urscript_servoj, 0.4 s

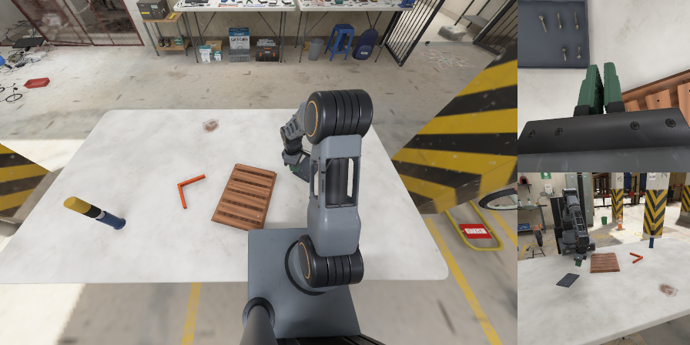R joints -3 36 109 -15 49 -47, 460 -15 83, -20 -21 -96, -87 49 8, 6. Torso joints 478. Base. Camera 11 164 733, 55 -2 -83, -3 -100 0
servoj([-0.0520, 0.6257, 1.8947, -0.2568, 0.8475, -0.8189])
rq_move(239)
set_torso([0.478])
set_base([0.000, 0.000, 0.0000])

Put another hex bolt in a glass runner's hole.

servoj([-0.0583, 0.5055, 2.0967, 0.1059, 0.5685, -1.1934])
rq_move(255)
set_base([0.000, 0.000, -0.0001])
